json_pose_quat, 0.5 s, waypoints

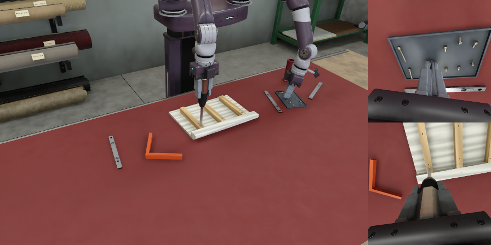R 532 -306 943, 1 -1 -100, -1 100 -1, 33. L 491 189 778, -13 -16 -98, 81 -59 -1, 2. Base. Camera 1404 -870 1543, -71 40 -58, 48 88 1
{"right": {"position": [0.532, -0.306, 0.943], "rotation": [0.003, -0.004, 1.000, -0.003], "gripper": 0.033}, "left": {"position": [0.491, 0.189, 0.778], "rotation": [0.043, 0.887, 0.449, -0.093], "gripper": 0.002}, "base": [0.000, 0.000, 0.000]}

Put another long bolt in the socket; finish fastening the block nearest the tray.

{"right": {"position": [0.531, -0.306, 0.937], "rotation": [0.003, 0.001, 1.000, 0.000], "gripper": 0.000}, "left": {"position": [0.492, 0.189, 0.791], "rotation": [0.043, 0.887, 0.449, -0.094], "gripper": 0.003}}
